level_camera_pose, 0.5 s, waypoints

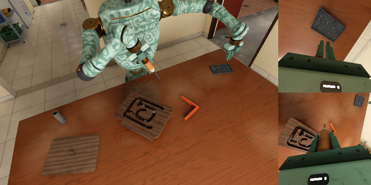R -13 498 630, 39 91 15, 84 -42 33, 34. L 548 711 878, 0 100 0, 93 0 37, 9. Base. Camera 840, -9 75 65, 99 11 0
R497624407539591515584458533034 L637678469500600500593500537009 B500500500

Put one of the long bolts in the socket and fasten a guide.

R497624407539591516584458533024 L647695472501600500594499535009
